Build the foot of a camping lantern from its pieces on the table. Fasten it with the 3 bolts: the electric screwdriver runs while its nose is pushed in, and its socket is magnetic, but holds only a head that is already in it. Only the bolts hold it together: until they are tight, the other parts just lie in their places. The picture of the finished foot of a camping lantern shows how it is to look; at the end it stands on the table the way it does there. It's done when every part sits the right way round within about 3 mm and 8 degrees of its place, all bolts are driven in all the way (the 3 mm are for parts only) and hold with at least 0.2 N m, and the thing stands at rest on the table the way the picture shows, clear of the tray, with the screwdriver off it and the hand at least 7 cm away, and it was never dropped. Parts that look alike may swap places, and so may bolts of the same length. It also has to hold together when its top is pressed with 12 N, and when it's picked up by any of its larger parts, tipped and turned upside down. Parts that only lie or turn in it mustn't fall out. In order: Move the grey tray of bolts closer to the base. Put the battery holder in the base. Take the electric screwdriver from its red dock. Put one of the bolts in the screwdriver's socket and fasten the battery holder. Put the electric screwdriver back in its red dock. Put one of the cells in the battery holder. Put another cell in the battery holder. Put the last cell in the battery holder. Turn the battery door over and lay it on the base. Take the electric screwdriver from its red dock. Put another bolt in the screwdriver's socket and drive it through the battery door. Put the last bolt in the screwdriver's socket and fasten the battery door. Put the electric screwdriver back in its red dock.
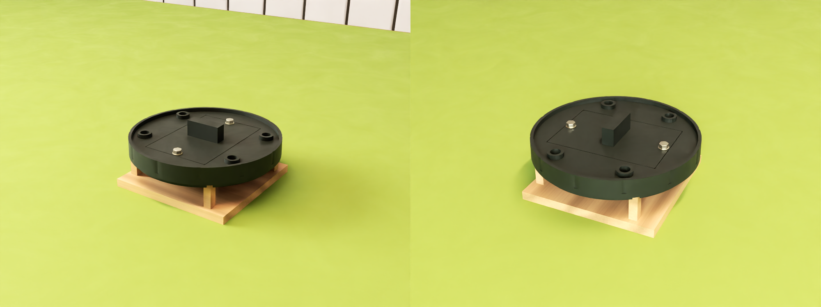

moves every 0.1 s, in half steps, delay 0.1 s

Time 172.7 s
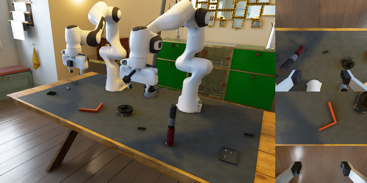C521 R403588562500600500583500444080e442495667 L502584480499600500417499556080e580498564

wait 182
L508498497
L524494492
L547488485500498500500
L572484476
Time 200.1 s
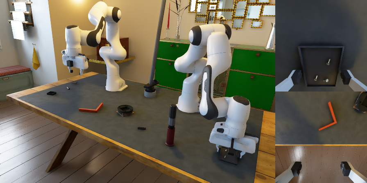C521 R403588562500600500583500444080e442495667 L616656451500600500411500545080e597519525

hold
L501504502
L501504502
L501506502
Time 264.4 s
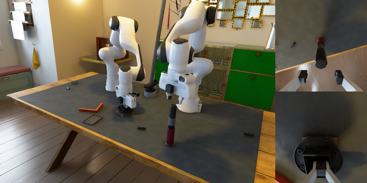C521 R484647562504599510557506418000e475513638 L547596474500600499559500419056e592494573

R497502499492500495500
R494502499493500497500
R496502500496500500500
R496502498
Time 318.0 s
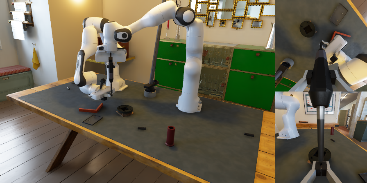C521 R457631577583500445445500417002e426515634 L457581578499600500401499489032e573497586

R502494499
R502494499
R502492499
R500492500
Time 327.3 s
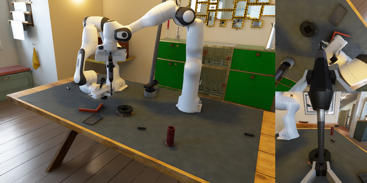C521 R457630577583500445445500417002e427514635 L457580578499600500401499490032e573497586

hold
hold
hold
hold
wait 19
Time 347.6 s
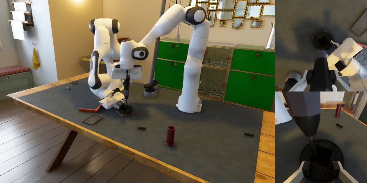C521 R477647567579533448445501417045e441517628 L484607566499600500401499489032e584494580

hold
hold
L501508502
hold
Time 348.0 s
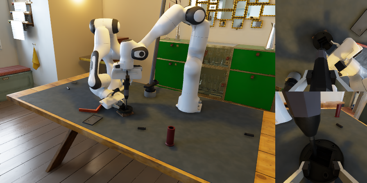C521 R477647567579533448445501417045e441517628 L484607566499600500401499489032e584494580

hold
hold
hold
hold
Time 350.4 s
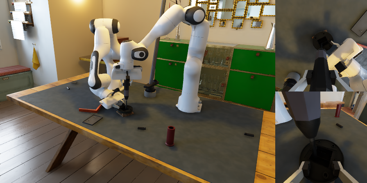C521 R477647567579533448445501417045e441517628 L484608566499600500401499489032e584494580

hold
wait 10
L501502502
L501494502
L500478500
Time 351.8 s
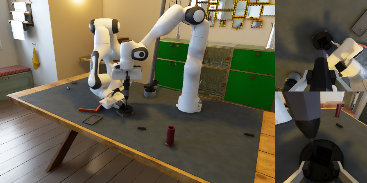C521 R477647567579533448445501417045e441517628 L484607567499600500401499489032e584494580

L500458500
L499434498
L500426500
L500428500
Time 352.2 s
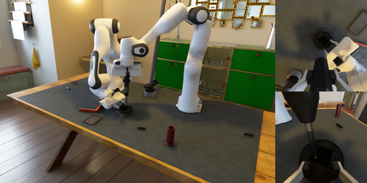C521 R477647567579533448445501417044e441517628 L484596567499600500401499490032e591493578

L500446500
L498468501e514500489
L498486501
hold
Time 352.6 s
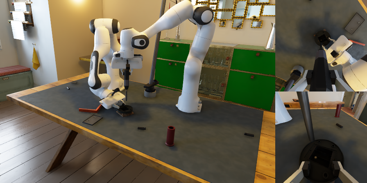C521 R477647567579533448445501417045e441517628 L484589567499600500401499490032e595493576

hold
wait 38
R499506503 L500496500
R499496503 L500482500
R493484504 L502466496
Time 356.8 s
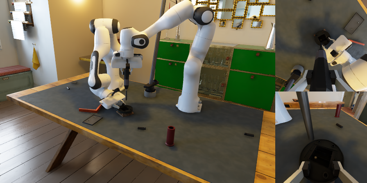C521 R476647567579533448445501417044e441516629 L484588567499600500401499490032e596493576

R476464515 L518458472
R454450529499500503503 L536460444
R429452538498498508500 L549472424
R414464540497496514496 L554486417
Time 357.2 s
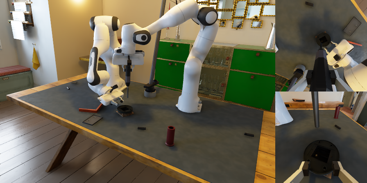C521 R470639571578535448445500417047e440509638 L489580559499600500401499490032e605494573

R402482540498494520500 L556492413e548508482
R399496538497490525496 L556492413
R397504536498490530500 L558490412
R399506535498490530500 L559490413
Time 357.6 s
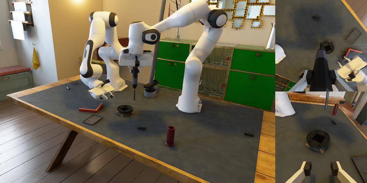C521 R449636579574545451450489414039e436504646 L501579541499600500401499490032e614496571

R401506538499488529500 L560488415e538510493
R399506542499488529497 L559488413
R401502541500486531500 L560488411
R403500542500486531500 L558490409e519506497
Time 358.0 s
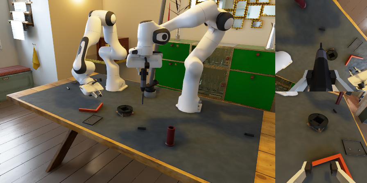C521 R429637587567559455460478411036e432502651 L514577522499600500401499490032e621498570

R405500544499486529500 L557490410
R405500548501486528497 L557490414
R405504552502484529500 L560490415e508504497
R405506555502484529500 L558490412
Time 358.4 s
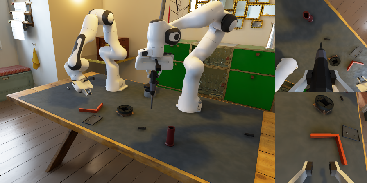C521 R406637598556574463478470407033e430501656 L528575502499600500401499490032e624499570

R406506557503482527500 L558492412e497502492
R405502560503482527496 L557492414
R408502560504482528500 L558492416
R410502564505482527500 L553498422e485498488
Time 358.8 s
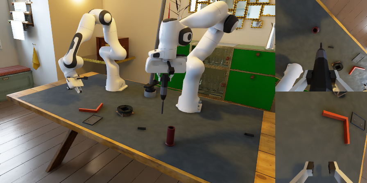C521 R389638608547583469494468405029e426501659 L539574486499600500401499490032e623499568

R413504564506482525500 L541518441
R414506566506482525497 L526538462
R416508569507480526500 L512540481
R418508573507480526500 L503530493
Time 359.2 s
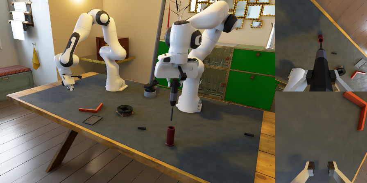C521 R371639622534591478512472405026e423501660 L547579474499600500401499490032e619498566

R421504573508480524500e485506495 L497514499
R421500573508480524497
R421500573509478522507
R420502576509480522500
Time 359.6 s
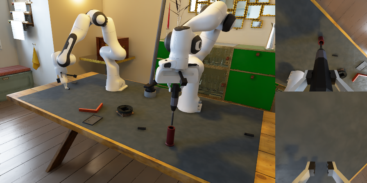C521 R354639637521597486531480407023e419503659 L547582474499600500401499490032e618498565

R421500578511480521500
R424500578511480521497
R429512575511482521507
R438528567511484517500
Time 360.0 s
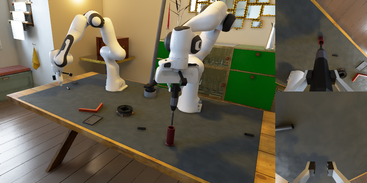C521 R338640653508600495547492412020e413506659 L547582474499600500401499490032e618498565

R462548545507488512500
R483560522
R497554507
R499534503
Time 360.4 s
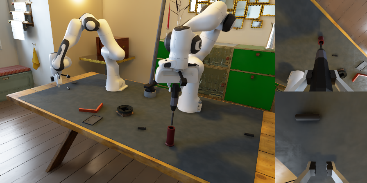C521 R331650661501600500553499415020e404513655 L547582474499600500401499490032e618498565

R501514502
R503506501
hold
hold
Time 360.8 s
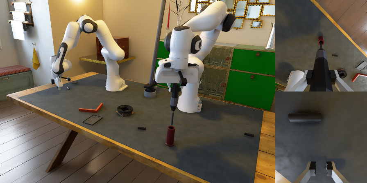C521 R331653661501600500553499415020e403514654 L547582474499600500401499490032e618498565

R500500500
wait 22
L500508500
L501520502
L501534502e491500494
L498540501
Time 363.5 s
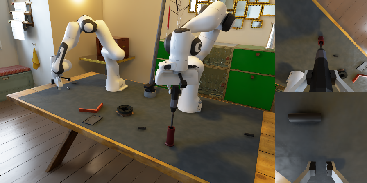C521 R331653661501600500553499415020e403514654 L547588474499600500401499489032e617498565

L501550502
L501554502
L500556500e463496490
L498554501
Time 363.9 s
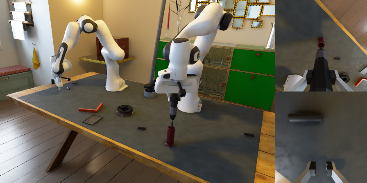C521 R331653661501600500553500415020e403514654 L547598474499600500401499490032e610497563

L502546499
L503536498e467498492
L502526499
L501520502
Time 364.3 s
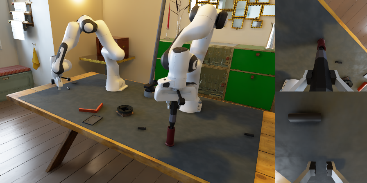C521 R331653661501600500553500415020e403514654 L548607474499600500401499489032e603497561

L498512501
L499506498
L499504498
L500504500
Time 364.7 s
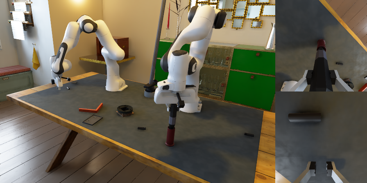C521 R331653661501600500553499415020e403514654 L547609474499600500401499490032e602497560

L501504502
L501504502
hold
hold
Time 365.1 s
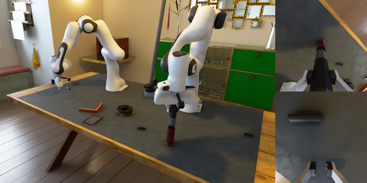C521 R331653661501600500553499415020e403514654 L547610474498600499401498489032e602497560

hold
hold
hold
L501502502502500499524
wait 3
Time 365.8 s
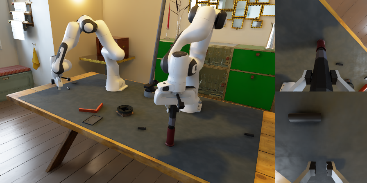C521 R331653661501600500553499415020e403514654 L547610474499600499401499489055e602497560

hold
hold
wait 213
R498500501 L500496500
R492500510 L500484500
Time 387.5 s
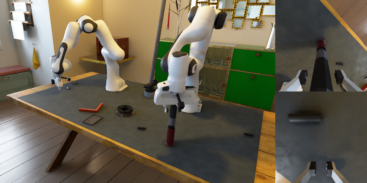C521 R331653661501600500553499415020e403514654 L547610474499600500401499490056e602497560

R485502521500498500500 L498468501
R479502534500496500500 L497442499e540498515
R476500541500496500500 L504422500502500499503
R479498534 L529426498500504500500
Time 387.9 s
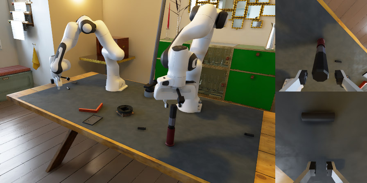C521 R327653668501600500555499416020e400515657 L547599474499600500401499489056e609497563

R486500523500498500500 L556448503500508500494
R494498509 L585488503502510499500e584518518
L595520504502512499488
L601538503501512502500
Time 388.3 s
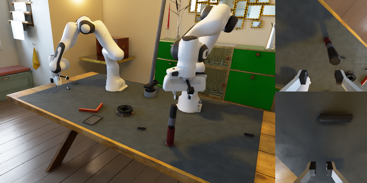C521 R325653671501600500556499417020e399516658 L565595475499600500400499498047e625500567

R500500500 L599538504501512502496
L599536504500512500500e548516524
L598534505499512498497
L600534505500510500500
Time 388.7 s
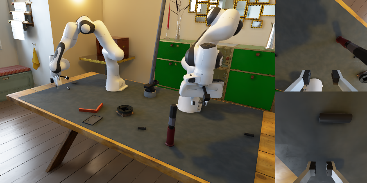C521 R325653671501600500556499417020e399516658 L584602476499600499400499506040e635503573

L600536508502512499496e537516524
L599536506502512499500
L595536504499512498496
L598534502499512498500e526514519
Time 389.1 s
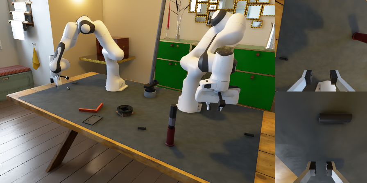C521 R325653671501600500556499417020e399516658 L607611477499600500401499517032e642506577

L599532504500512500497
L599534504500510500500
L599536504499510498496
L600536505499512498500e528520511
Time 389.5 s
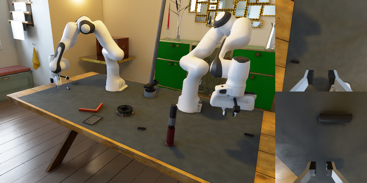C521 R325653671501600500556499417020e399516658 L626617478499600500403499524025e647510580

L600534505500512500497
L598538505500512500500
L589544503499510498500
L570556503499508498500
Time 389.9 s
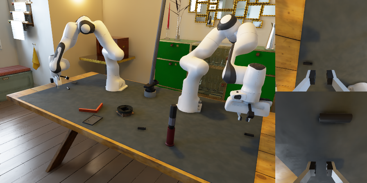C521 R325653671501600500556499417020e399516658 L646625479499600500406499533022e654515582

L550568501499506498500
L526576500e533540474
L509576499499500498503
L501572497
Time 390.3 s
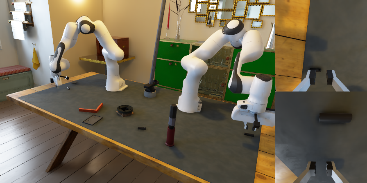C521 R325653671501600500556499417020e399516658 L653641480499600500407499536022e661524577

L501566497
L497550499500500500495
L496534498
L497516499
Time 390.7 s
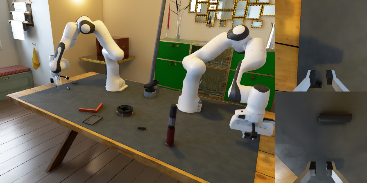C521 R325653671501600500556499417020e399516658 L653652479499600500407499536020e665530572

hold
hold
hold
L499500498
hold
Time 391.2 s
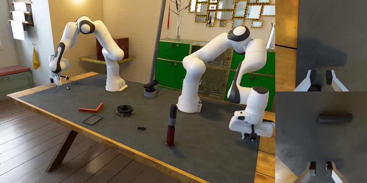C521 R325653671501600500556499417020e399516658 L653652479499600500407499536020e665530571

L500500500
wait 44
L507500507
L514500519500502500500
L533500541500504500500
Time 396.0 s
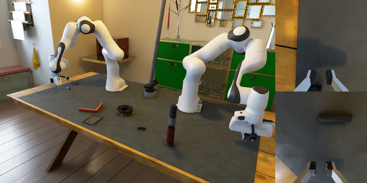C521 R325653671501600500556499417020e399516658 L655652481499600500407499537020e665530573

L547500560500506500500
L552500564500506500500
L545500557500506500500
L532504539500504500500
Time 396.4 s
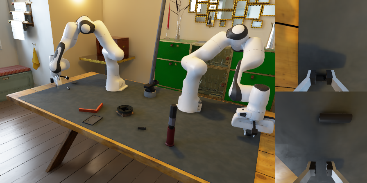C521 R325653671501600500556499417020e399516658 L663652492499600500409500541020e665527583

L518508524500502500500
L504510510
L502508503
L502508499
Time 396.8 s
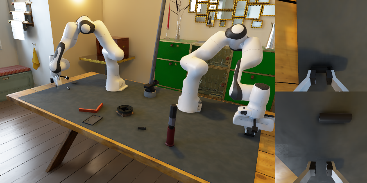C521 R325653671501600500556499417020e399516658 L666654497499600500409500542020e665528585

L502506499
hold
hold
hold
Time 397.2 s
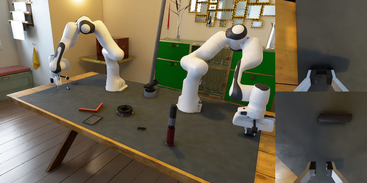C521 R325653671501600500556499417020e399516658 L666654497500600500409500542019e665528585

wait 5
L502506503
L505506508
L507506515
L508506516
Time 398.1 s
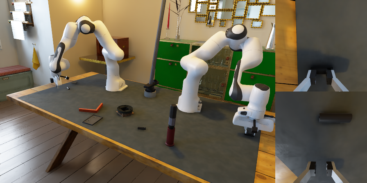C521 R325653671501600500556499417020e399516658 L667654498499600500409500542019e665528586

L507506515
L504506514
L505504511
L503502508
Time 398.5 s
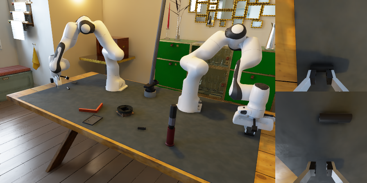C521 R325653671501600500556499417020e399516658 L668654500499600499409500542020e664527588

L496496498
L490490488
L474490469
L453496447
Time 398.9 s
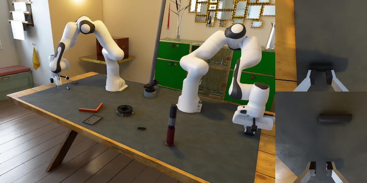C521 R325653671501600500556499417020e399516658 L667653499499600500409500542020e664526586

L442502437
L445502442
L461500456
L472498470
